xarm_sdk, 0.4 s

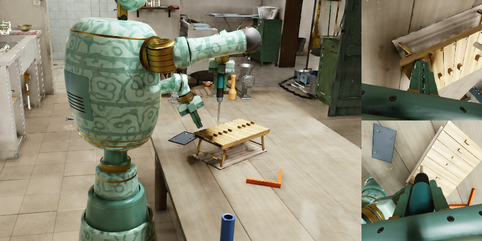R 472 -140 1055, 0 0 -100, 70 -71 0, 31. L 355 -133 902, 27 -36 -89, 79 -44 42, 2. Base. Camera -816 -1275 1507, 64 69 -34, 74 -67 2
right.set_servo_cartesian([471.7, -139.7, 1055.2, 179.7, 0.0, 44.8])
right.set_gripper_position(239)
left.set_servo_cartesian([354.7, -132.6, 902.0, 154.5, 9.8, 56.5])
left.set_gripper_position(15)
base.move(0.0, 0.0, 0.0)

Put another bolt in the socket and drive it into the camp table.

right.set_servo_cartesian([471.9, -139.5, 1055.5, 179.7, 0.0, 44.8])
right.set_gripper_position(0)
left.set_servo_cartesian([380.5, -104.3, 900.7, 171.6, 33.8, 94.4])
left.set_gripper_position(24)
